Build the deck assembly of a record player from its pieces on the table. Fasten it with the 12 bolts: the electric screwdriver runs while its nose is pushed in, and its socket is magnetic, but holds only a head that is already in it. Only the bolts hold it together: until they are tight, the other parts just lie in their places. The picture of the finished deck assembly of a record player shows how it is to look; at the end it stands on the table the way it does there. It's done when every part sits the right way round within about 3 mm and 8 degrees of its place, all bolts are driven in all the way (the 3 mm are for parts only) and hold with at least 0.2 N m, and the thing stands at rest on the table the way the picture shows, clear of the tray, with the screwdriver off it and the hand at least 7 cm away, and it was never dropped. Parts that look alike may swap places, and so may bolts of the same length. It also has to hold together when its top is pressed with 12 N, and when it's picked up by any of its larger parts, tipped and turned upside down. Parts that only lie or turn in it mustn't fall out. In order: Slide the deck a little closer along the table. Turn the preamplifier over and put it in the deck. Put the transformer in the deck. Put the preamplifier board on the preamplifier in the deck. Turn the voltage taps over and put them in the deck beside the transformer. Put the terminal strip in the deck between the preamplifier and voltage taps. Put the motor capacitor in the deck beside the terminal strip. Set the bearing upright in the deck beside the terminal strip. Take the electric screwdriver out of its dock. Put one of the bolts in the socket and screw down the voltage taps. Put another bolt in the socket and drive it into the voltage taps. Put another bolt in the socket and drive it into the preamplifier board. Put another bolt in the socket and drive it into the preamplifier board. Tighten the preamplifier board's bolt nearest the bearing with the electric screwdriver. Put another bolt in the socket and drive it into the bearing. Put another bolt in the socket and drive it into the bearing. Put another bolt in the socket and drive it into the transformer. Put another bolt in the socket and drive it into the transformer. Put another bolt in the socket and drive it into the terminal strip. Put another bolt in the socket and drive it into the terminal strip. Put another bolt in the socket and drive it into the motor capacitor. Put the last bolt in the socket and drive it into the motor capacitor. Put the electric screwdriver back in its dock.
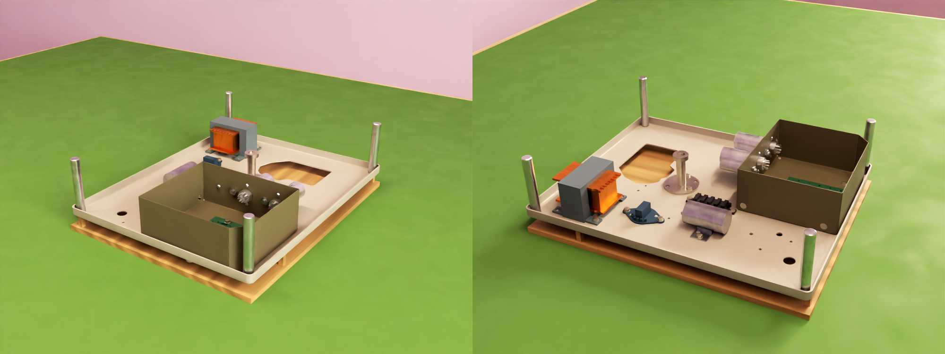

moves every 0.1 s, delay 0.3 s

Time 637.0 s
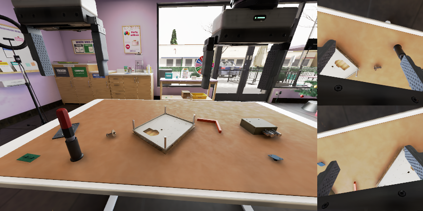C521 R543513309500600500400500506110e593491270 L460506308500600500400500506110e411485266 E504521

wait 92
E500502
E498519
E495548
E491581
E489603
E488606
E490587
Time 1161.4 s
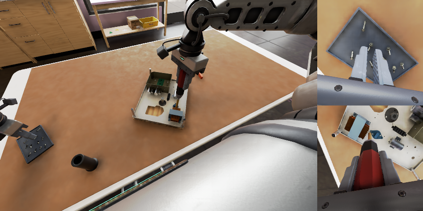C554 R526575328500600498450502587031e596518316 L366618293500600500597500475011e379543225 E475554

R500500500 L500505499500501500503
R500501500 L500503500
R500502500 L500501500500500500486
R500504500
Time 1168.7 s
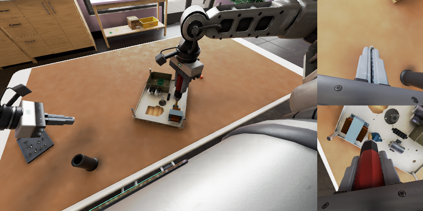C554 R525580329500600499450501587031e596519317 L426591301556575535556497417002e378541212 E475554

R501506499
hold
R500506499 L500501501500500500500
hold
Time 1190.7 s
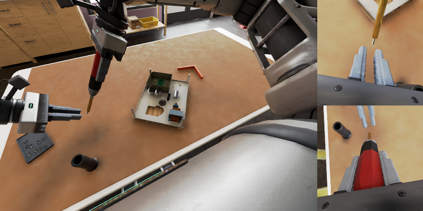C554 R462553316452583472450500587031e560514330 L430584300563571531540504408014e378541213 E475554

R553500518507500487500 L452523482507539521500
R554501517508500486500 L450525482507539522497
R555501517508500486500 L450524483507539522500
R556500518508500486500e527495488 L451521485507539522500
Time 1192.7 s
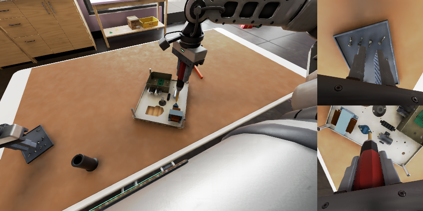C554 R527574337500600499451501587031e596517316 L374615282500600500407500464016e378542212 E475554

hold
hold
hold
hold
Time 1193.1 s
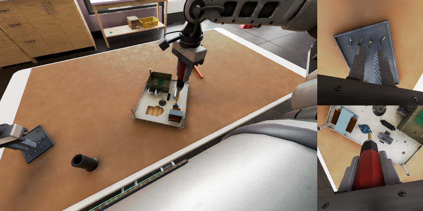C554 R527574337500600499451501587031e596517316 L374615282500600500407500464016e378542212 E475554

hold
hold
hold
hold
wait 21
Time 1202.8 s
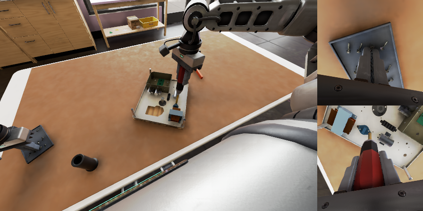C554 R528579338500600499451501587031e596519316 L374621282500600500406500467002e378544214 E475554

R500507499 L504487500500498499500
R500508499 L509484501499494497500
R500507499 L516484504498488494500
R500506499 L526485508496481489500e500497510
L534486511495475486500
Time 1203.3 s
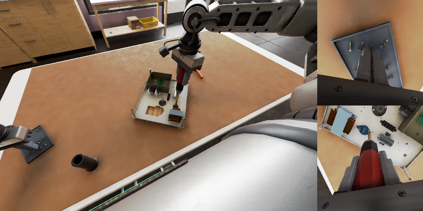C554 R528580338500600500451501587031e596519317 L376616282502600499407501463002e378542213 E475554

R501506499 L537486511494472485500
L537485510494472485500
L536484511494472484500
R501506499 L536484512494471484500
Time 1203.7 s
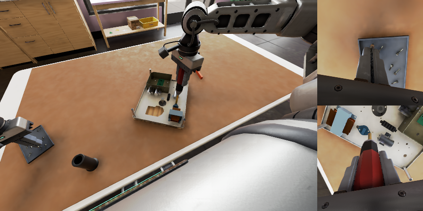C554 R528580338500600499451501587031e596519317 L389610286520598496426513434002e378542217 E475554

L536484513495471485500
R501507499 L536484513495471485500
L535484513495471484500
R501507500 L535484513494472484500
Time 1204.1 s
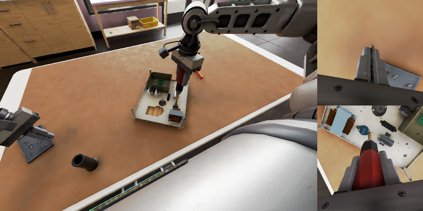C554 R528580338500600499451501587031e596520317 L404604291542591502463519409002e379543218 E475554

L535483514494472484500
R501507499 L534483515494471485500e499498494
L531483515495472486500
R501508499 L528485513496475487500
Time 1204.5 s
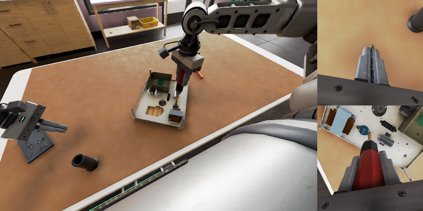C554 R528581338500600499450501587031e596520317 L417598295557581514502515401002e379544216 E475554

L522488510497481489500
R502508499 L515491507497487492500
hold
R501508499499500499500 L502499501
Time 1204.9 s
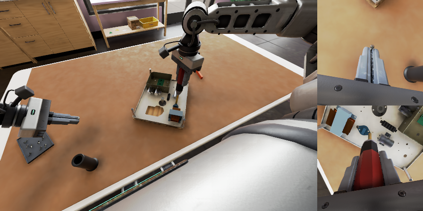C554 R528580338500600499451501587031e596520317 L430591301563571532541504409002e378544214 E475554

R501508499 L500500501500500500500
hold
hold
hold
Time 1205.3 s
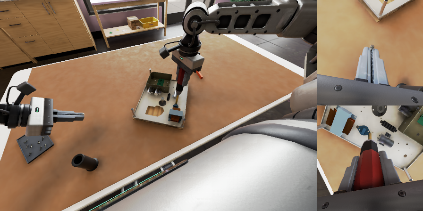C554 R528581338500600500450501587031e596520317 L433589302564568535549500413002e378544214 E475554

R501508499
hold
hold
hold
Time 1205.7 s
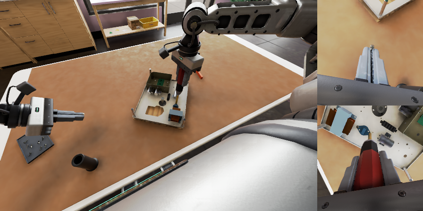C554 R528581338500600500450501587031e596520317 L433589302564568536549500413002e378544214 E475554

R501509499
hold
hold
R501509499
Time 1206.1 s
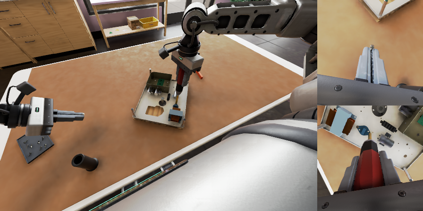C554 R528581338500600500450501587031e596520317 L433589302564568535549500413002e378544214 E475554

R501510499
hold
hold
hold
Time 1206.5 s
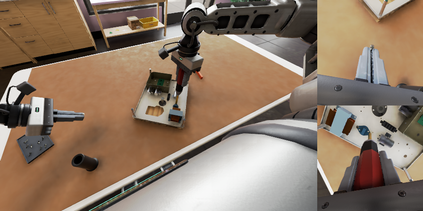C554 R528581338501600500450501587031e596520317 L433589302564568535549500413002e378544214 E475554

hold
R500510499
hold
hold
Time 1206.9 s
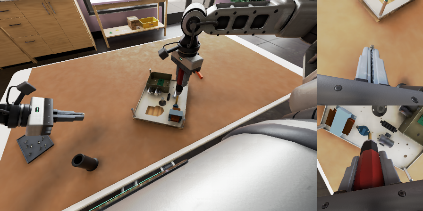C554 R527581338501600500450501587031e596520317 L433589302564568535549500413002e378544214 E475554

R501510499
hold
hold
hold
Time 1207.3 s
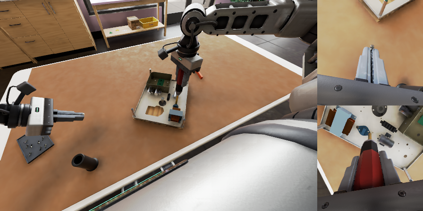C554 R527581338501600500450501587031e595520318 L433589302564568535549500413002e378544214 E475554

hold
hold
hold
hold
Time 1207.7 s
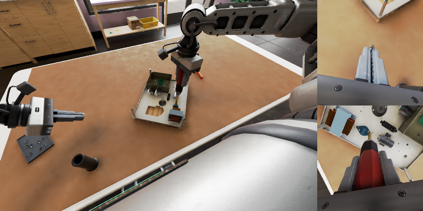C554 R527581338501600500450501587031e595520318 L433589302564568535549500413002e378544214 E475554

R501509499
hold
hold
hold
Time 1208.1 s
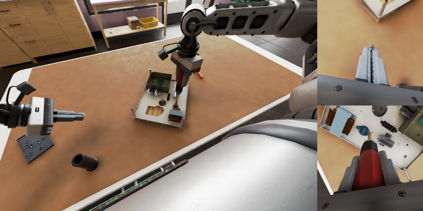C554 R527581338501600500450501587031e595520318 L433589302564568535549500413002e378544214 E475554

hold
R501505499
R501500498
R501494498
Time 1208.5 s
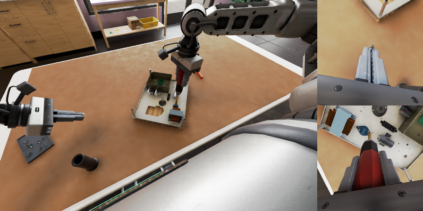C554 R527581338501600500450501587031e595520317 L433589302564568535549500413002e378544214 E475554

R501489498
R500479499
R497469500e498487500 L500500499
R484471497499500504500
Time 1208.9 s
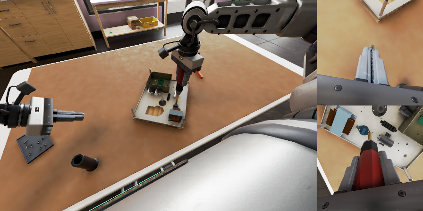C554 R528580338501600500451501587031e596519316 L433589302564568535549499413002e378543213 E475554

R470477492496500507500
R458483486495500509500
R452486482494500511500
R450487480494500512500e477493511
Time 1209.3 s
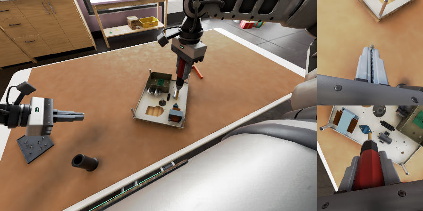C554 R523569336497600497450501587031e593515318 L433589302564568535549500413002e378544213 E475554

R451486481494500512500
R451485482494500512500
R451485482493500512500
R450484484494501512500
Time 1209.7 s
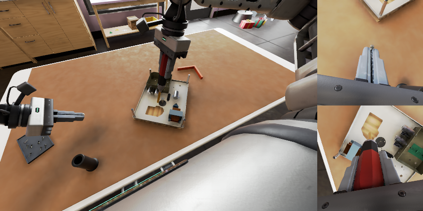C554 R501563328480597487450501587031e582513323 L433589302564568535549500413002e378544213 E475554

R450484485494501512500e471497508
R450484485494500512500
R452485483494500511500
R458492485495500510500
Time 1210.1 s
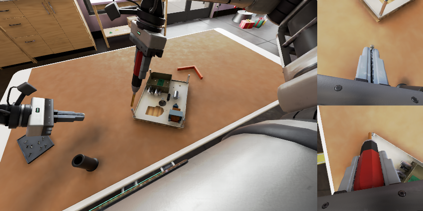C554 R482557322466592480450501587031e571512327 L433589302564568535549500413002e378544213 E475554

R465499489496500508500
R475506492497500505500
R483509493
R491508495
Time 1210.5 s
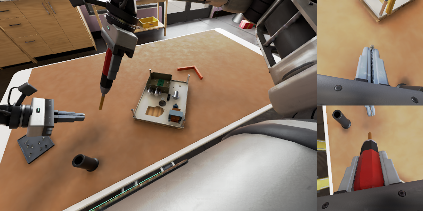C554 R461554315452583472450501587031e559514330 L433590302564568535549500413002e378544213 E475554

R497503499500501501500
hold
hold
hold
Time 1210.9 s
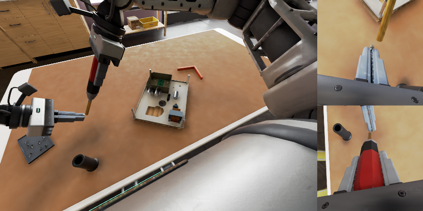C554 R456557313451582471450501587031e555516330 L433590302564568535549500413002e378544213 E475554

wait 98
L502500500
L504499500
L506499499
L505499498
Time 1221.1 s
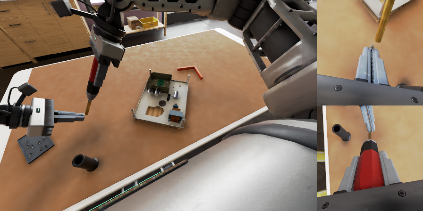C554 R456557313450582471451500587031e556516330 L433590302564568535549500413002e378544213 E475554

L504499498
L502498499
L501498500
L501498500
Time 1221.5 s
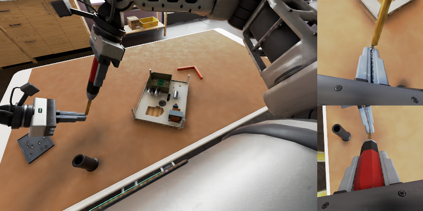C554 R456557313450582471451500587031e556516330 L435590301564568535549500413002e378544213 E475554

L502498501
L502496502
L503495502
L503494502
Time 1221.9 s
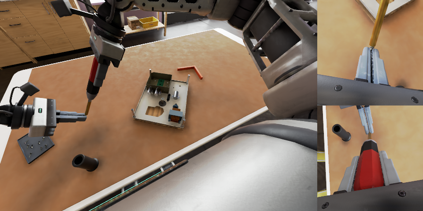C554 R457557313450582471451501587031e556516330 L436589301564568535549499413002e378544214 E475554

L504494503
L505494503
L505494503
hold
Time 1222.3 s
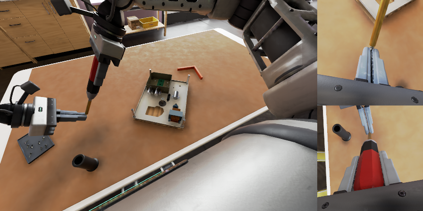C554 R457556314450582471451500587031e556516330 L436588301563569535549499413002e378543214 E475554

hold
L503496501
hold
hold
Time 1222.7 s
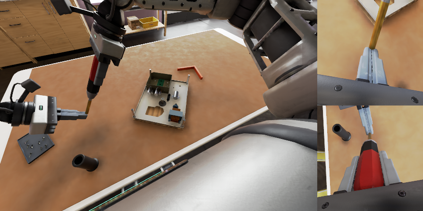C554 R457556314450582471451501587031e556516330 L437587302563569535549499413000e378543215 E475554

hold
hold
hold
hold
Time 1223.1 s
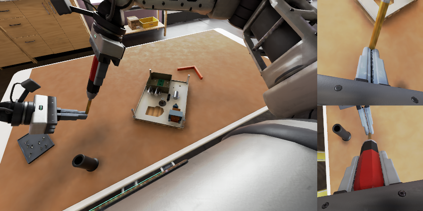C554 R457556314450582471450500587031e556516330 L437587302563569535549499413002e378543215 E475554

hold
hold
hold
hold
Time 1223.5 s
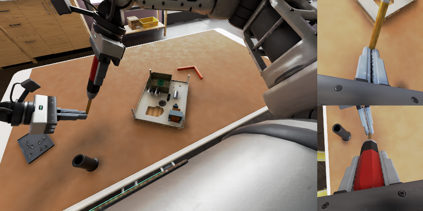C554 R457556314451582471450500587031e556516330 L437587302563569535549499413002e378543215 E475554

hold
hold
hold
hold
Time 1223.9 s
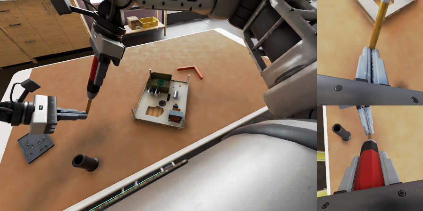C554 R457556314451582471450500587031e556516330 L437587302563569535549499413002e378543215 E475554

hold
hold
hold
hold
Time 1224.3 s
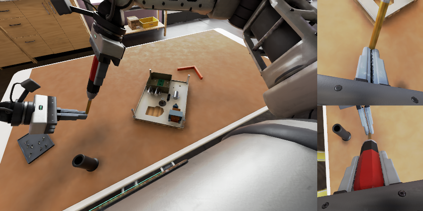C554 R457556314450582471451500587031e556516330 L437587302563569535549499413002e378543215 E475554

hold
hold
hold
hold
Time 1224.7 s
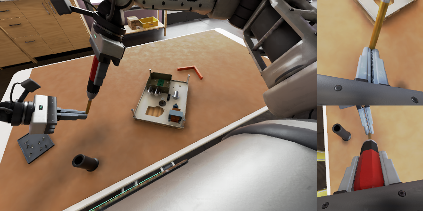C554 R457556314451582471451500587031e556516330 L437587302563569535549499413002e378543215 E475554

hold
hold
hold
hold
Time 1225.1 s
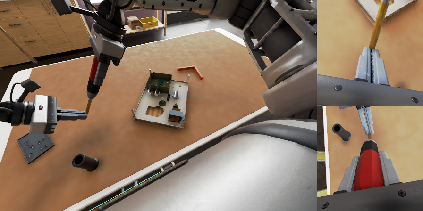C554 R457556314450582471451500587031e556516330 L437587302563569535549499413002e378543215 E475554

hold
hold
hold
hold
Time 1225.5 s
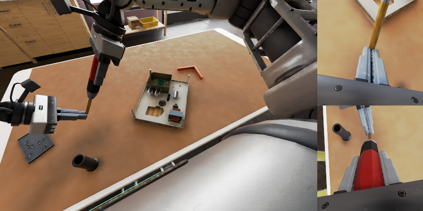C554 R457556314451582471450500587031e556516330 L437587302563569535549499413002e378543215 E475554

hold
hold
hold
hold
